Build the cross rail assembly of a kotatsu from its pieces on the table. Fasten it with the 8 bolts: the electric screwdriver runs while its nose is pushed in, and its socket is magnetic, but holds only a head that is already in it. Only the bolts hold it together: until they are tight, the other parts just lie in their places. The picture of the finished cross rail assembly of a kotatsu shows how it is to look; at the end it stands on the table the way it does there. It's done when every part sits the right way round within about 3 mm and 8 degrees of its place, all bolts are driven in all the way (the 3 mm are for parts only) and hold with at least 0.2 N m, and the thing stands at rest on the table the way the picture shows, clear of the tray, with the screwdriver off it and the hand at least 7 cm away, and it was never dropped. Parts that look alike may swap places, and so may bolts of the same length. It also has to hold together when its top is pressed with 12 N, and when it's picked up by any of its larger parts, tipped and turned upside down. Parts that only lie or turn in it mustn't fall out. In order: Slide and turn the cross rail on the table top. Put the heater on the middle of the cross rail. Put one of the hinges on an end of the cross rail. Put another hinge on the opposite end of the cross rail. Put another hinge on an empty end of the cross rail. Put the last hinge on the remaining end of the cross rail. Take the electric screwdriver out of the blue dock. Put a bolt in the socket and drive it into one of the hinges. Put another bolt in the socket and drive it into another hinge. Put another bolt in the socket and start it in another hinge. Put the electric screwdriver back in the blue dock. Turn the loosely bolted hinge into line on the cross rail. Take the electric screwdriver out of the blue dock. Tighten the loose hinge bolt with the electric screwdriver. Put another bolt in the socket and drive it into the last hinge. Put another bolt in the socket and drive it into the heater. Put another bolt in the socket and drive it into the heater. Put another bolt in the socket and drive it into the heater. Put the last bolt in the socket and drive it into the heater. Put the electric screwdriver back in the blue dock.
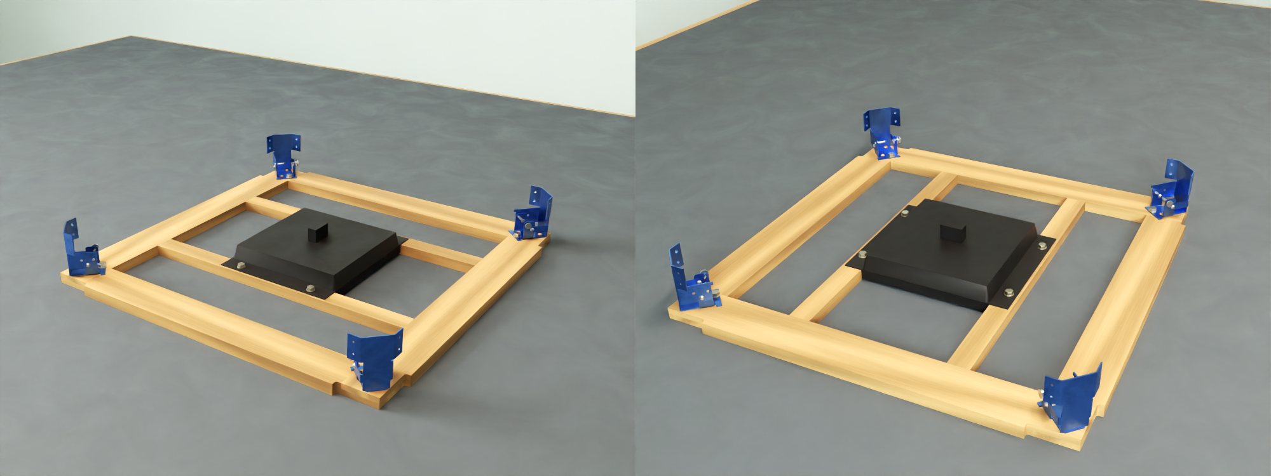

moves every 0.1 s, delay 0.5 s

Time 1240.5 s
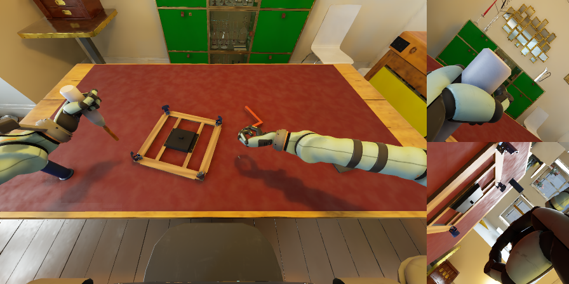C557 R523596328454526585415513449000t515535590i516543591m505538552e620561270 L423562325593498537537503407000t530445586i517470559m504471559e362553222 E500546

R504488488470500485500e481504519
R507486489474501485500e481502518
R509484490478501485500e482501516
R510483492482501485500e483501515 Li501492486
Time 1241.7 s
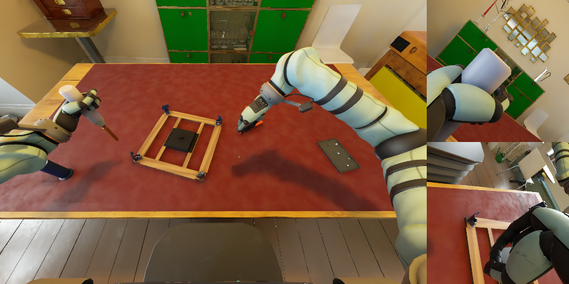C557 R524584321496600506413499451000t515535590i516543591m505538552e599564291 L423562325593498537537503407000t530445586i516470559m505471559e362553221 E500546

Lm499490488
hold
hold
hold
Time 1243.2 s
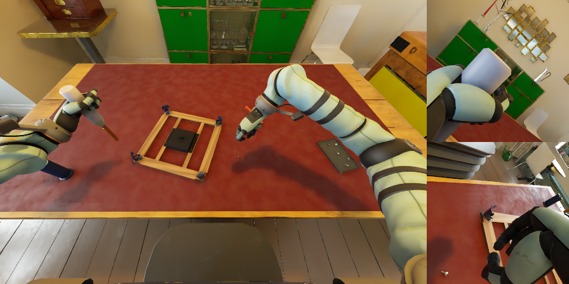C557 R525602321499600503413501451001t515530590i515550592m505536562e597576288 L423562325593498537537503407000t530445585i517470559m505471559e362553221 E500546

R501516499
R501508498
R501502498
Lt499496498
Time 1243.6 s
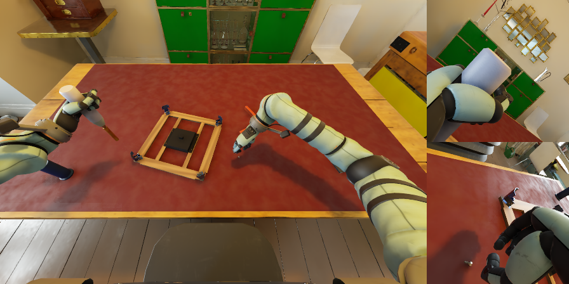C557 R525620321499600503413501451001t515529590i515550592m505536562e595587283 L423562325593498537537503407000t530445585i517470559m505471559e362553221 E500546

hold
hold
hold
hold
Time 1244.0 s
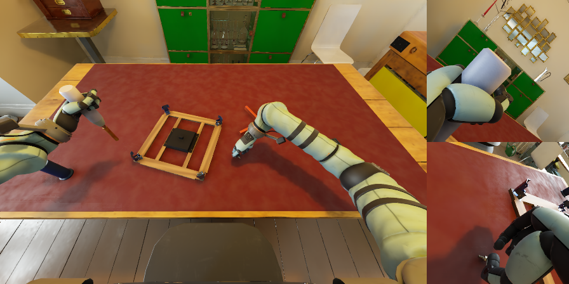C557 R525625321499600503413501451001t515529590i515550592m505536562e594590281 L423562325593498537537503407000t530445585i517470559m505471559e363553221 E500546

hold
hold
hold
hold
hold
hold
hold
Lm499490488
hold
hold
hold
hold
Lt498495497m500490488
hold
Lm501490488
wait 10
Li501492486
hold
hold
hold
hold
hold
hold
Lm499490488
Li502492486
Lt499495497
hold
hold
hold
Lm501490488
hold
hold
hold
hold
hold
hold
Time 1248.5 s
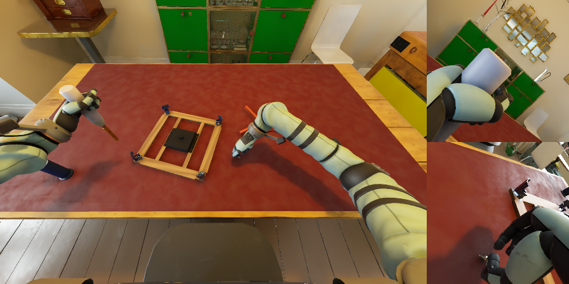C557 R526625321499600503413501451001t515529590i515550592m505536562e594590281 L423562325593498537537503407000t530445585i517470559m505471559e363553221 E500546

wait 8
Lm499490488
hold
hold
R501501499 Lt498495498
R500504499
R500506499500501500500 Lm500490488
R500508499500502500500 Lt498495497
R500508499
R500506498 Lm501490488
R500505498
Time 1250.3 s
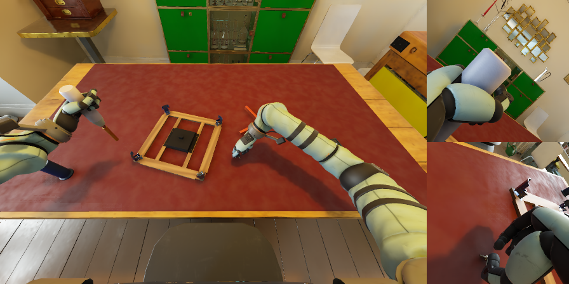C557 R525626321499600503413501451001t515529590i515550592m505536562e594590281 L423562325593498537537503407000t530445586i517470559m504471559e362553221 E500546

R501504499
R501502499 Lt498495496
hold
hold
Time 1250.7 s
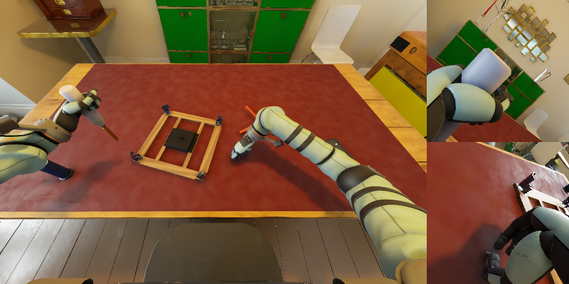C557 R525630321500600503412501453001t515529590i515550592m505536562e593592280 L423562325593498537537503407000t530445586i517470559m504471559e362553221 E500546

hold
hold
hold
Lt498496498
Lm500490488
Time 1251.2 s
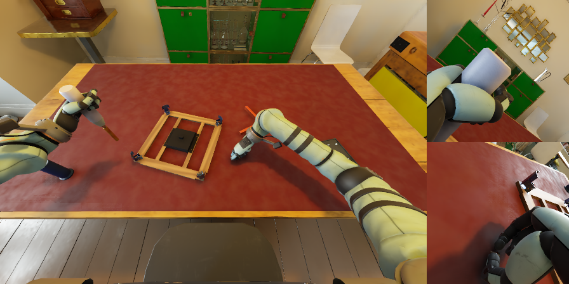C557 R525632321500600503412501453001t515529590i515550591m505536562e593593280 L423562325593498537537503407000t530445585i517470559m504471559e363553222 E500546

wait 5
Lm499490488
hold
Ri500501501
hold
hold
hold
hold
Lm501490488
hold
Lt499496498
hold
hold
Ri499501502
hold
hold
hold
hold
Li501492487
hold
Ri499501501
hold
hold
hold
Lm499490488
hold
Ri499502501
hold
Lt498496497
hold
Lm501490488
hold
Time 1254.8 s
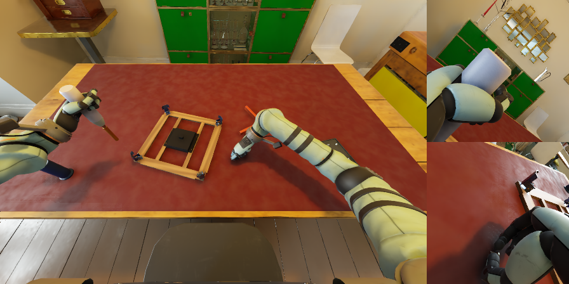C557 R525632321499600503412501453002t515529590i515550592m505536562e593593280 L423562325593498537537503407000t530445586i516470560m504471559e363553222 E500546

Li502492486
hold
hold
Lt498496498
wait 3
Rt500502500i500499501
Ri500498499 Lt499496498
Rt501504498i501496498m500500498
Rt500505498i501495498m500500497
hold
Rt500502499m500500497
Rt500501500m500500497
Rt500501500i500498500
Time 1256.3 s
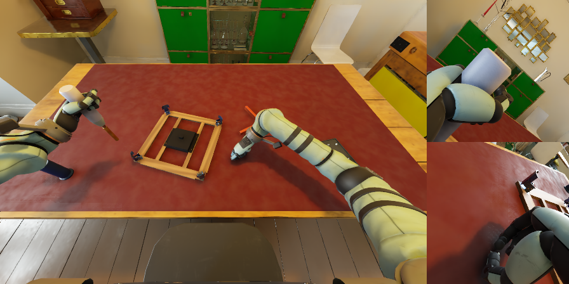C557 R525632321500600503412501453000t515531590i515549591m505536562e593593280 L423562325593498537537503407000t530445586i517470559m505471559e363553222 E500546

Rt500502499i500497499m500500497
Rt500503499
Ri501497499m500500497
hold
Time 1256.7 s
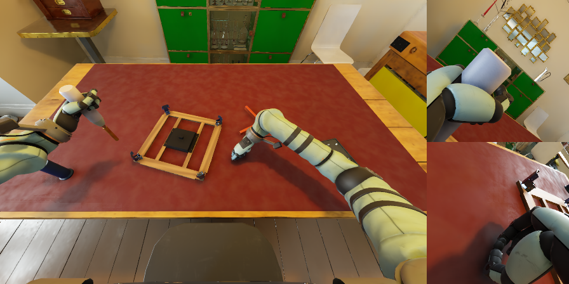C557 R525632321500600503412501453000t515534589i516546590m506536558e593593279 L423562325593498537537503407000t530445586i517470559m505471559e362553221 E500546

Rt501504499m500501498 Lm499490488
Ri500496498
R501498499 L502497498
R501494499 L507497498500502500500
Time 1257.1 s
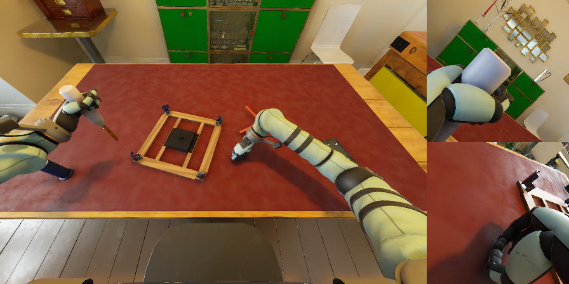C557 R525632321500600503412501453000t515534589i516545591m506536555e593593280 L423562325593498537537503407000t530445586i517470559m505471559e363553221 E500546

R501489498 L514498497501505500500
R502482499 L525499495501509500500
R502477499501500501500 L535500493501512499500m501490488
R503477499506498504500 L543501492502514499500
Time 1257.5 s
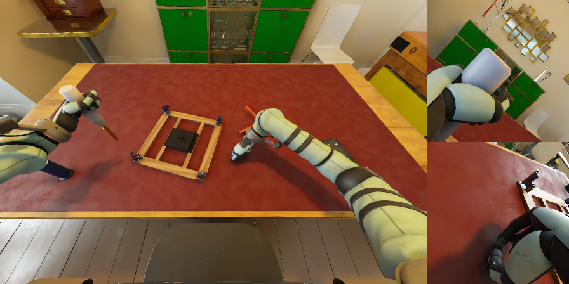C557 R525632321500600503412501453000t515534590i516545591m506537553e593593280 L423562325593498537537503407000t530445586i517470559m504471559e363553221 E500546

R504479499511494508500 L548500490502517499500t498495497
R506487499516492512500 L549500490502518499500
R507495499518491514500 L549500491502517500500
R507498499519490514500e504523471 L549500491502517500500
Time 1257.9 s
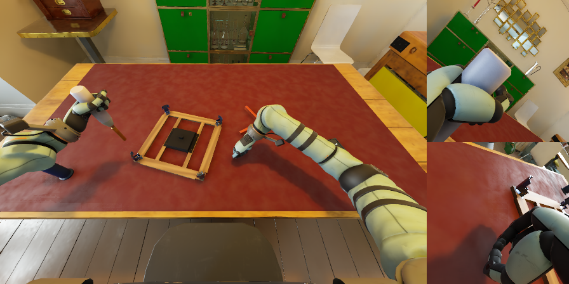C557 R525625320499600504412501453000t515534590i516545591m506537553e595590281 L434562324597495525525504403000t530445586i517470559m504471559e363552228 E500546

R507499499520491514500t500504498 L548501491502518499500
R507500499520491515500 L548501491502518499500
R507499499520490515500i501496498 L549501491502517500500
R507499499520490514500 L549500491502517500500t499495497
